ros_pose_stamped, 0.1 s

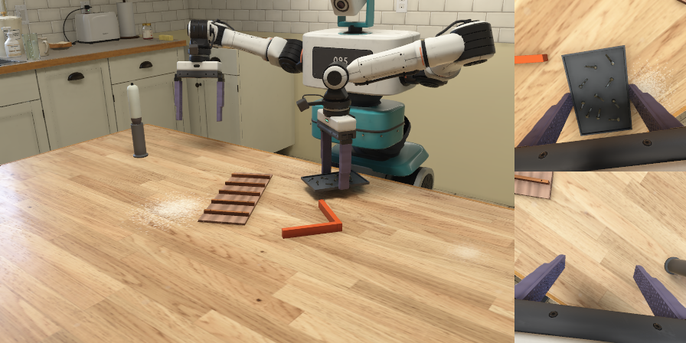R 424 -328 889, 21 11 -97, 46 -89 0, 117. L 415 154 797, 0 0 -100, -55 -84 0, 96. Base. Camera 1455 799 1275, -71 -62 -35, -65 76 -3
right_pose: {position: {x: 0.4242, y: -0.3277, z: 0.8886}, orientation: {x: -0.965, y: -0.234, z: -0.115, w: 0.028}}
right_gripper: {position: 0.1175}
left_pose: {position: {x: 0.4148, y: 0.1537, z: 0.7974}, orientation: {x: -0.958, y: 0.286, z: -0.001, w: 0.001}}
left_gripper: {position: 0.0958}
base: {forward: 0.0000, left: 0.0000, turn_left: 0.000}

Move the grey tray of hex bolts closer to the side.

right_pose: {position: {x: 0.4241, y: -0.3275, z: 0.8886}, orientation: {x: -0.965, y: -0.234, z: -0.115, w: 0.028}}
left_pose: {position: {x: 0.3994, y: 0.1261, z: 0.7973}, orientation: {x: -0.940, y: 0.340, z: 0.002, w: -0.003}}
left_gripper: {position: 0.0859}
base: {forward: -0.0003, left: 0.0000, turn_left: 0.000}
